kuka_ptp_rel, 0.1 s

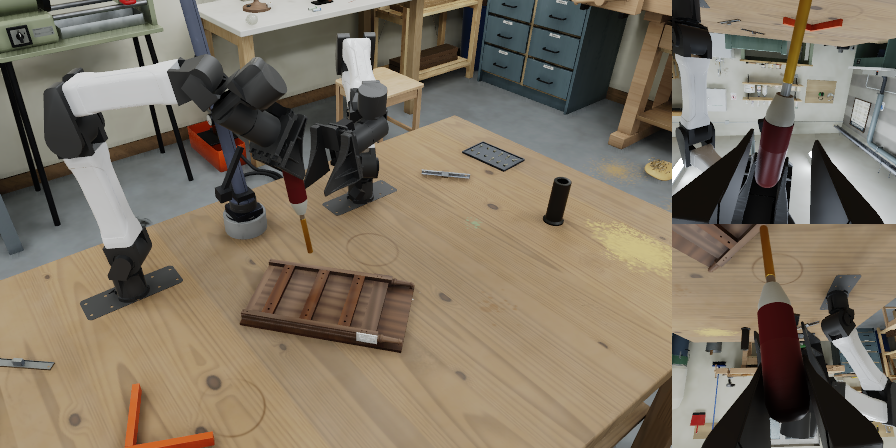R joints 49 -8 89 59 59 -42, 240 -1 261, -2 75 -66, -98 -15 -14, 35. L joints 31 -41 149 -8 43 -15, 243 51 211, 19 -98 -12, 98 17 13, 56. Camera 1027 -463 782, -67 47 -58, 59 81 -2

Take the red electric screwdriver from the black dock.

R: PTP_REL {A1 -0.01, A2 -0.66, A3 1.26, A4 -2.41, A5 1.61, A6 4.02}
R: GRIP(30.2)
L: PTP_REL {A1 -4.06, A2 -1.03, A3 -1.16, A4 4.36, A5 -1.75, A6 -0.90}
